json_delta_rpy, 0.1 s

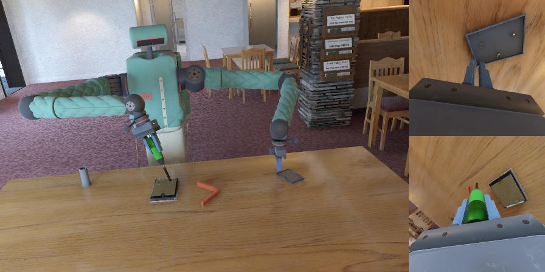R 755 50 259, 23 32 -92, -45 -80 -39, 35. L 606 612 35, 0 0 -100, 100 -9 0, 10. Base. Camera 2022 223 828, -92 2 -38, 6 100 -8

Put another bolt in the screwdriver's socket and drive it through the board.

{"right": {"grip": 0.00}, "left": {"position": {"x": -0.2, "y": 1.5, "z": 0.0}, "rotation": {"roll": 0.0, "pitch": 0.1, "yaw": 0.5}, "grip": 0.12}}
